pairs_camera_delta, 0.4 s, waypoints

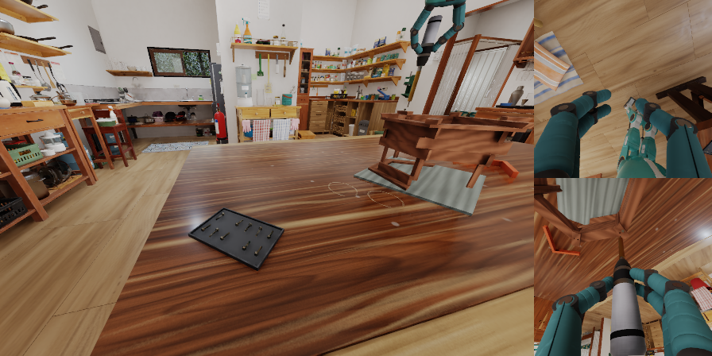R 467 -383 518, 15 69 71, -89 -22 40, 20, tips 0 -19 145, 12 17 146, -12 18 146. L -597 44 -232, 0 91 42, 21 -41 89, 33, tips 0 26 146, 12 -24 147, -12 -24 146. Base. Head -44 25. Camera 233, 0 -91 -42

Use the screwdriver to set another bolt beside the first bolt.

R: position x=-1 y=+4 z=-1 grip=-15 thumb thumb_x=+0 thumb_y=+25 thumb_z=-12 index index_x=+0 index_y=-19 index_z=-7 middle middle_x=+0 middle_y=-20 middle_z=-8 | L: position x=+0 y=+0 z=-1 rotation rx=+0.1 ry=+0.0 rz=+0.0 grip=-1 thumb thumb_x=+0 thumb_y=+0 thumb_z=+0 index index_x=+0 index_y=+0 index_z=+0 middle middle_x=+0 middle_y=+0 middle_z=+0
